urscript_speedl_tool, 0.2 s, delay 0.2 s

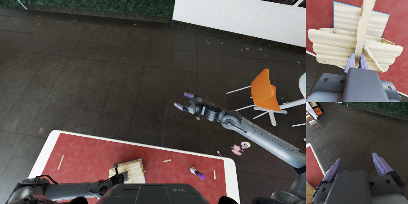R 187 626 263, -60 53 60, 71 0 71, 94. L -225 954 -238, -1 100 -1, -98 -1 -22, 17. Base. Head 0 69. Camera 1120, 0 93 36, 100 0 0

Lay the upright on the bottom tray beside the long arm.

speedl(in_tool([0.000, 0.000, 0.000, 0.00, 0.00, 0.00]), a=5) # right
rq_move(0) # right
speedl(in_tool([0.002, -0.007, 0.000, 0.00, 0.00, 0.00]), a=5) # left
rq_move(224) # left
set_base([0.000, 0.000, 0.00])
set_head([0.00, 0.00])
